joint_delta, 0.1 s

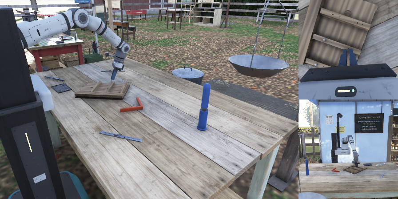R joints 76 71 58 13 71 -154, 255 -601 78, 12 36 -92, 95 -32 0, 6. Torso joints 585. Base. Camera -1012 9 578, 73 -53 -44, -59 -81 0

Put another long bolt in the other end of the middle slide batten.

R500504496502503501494
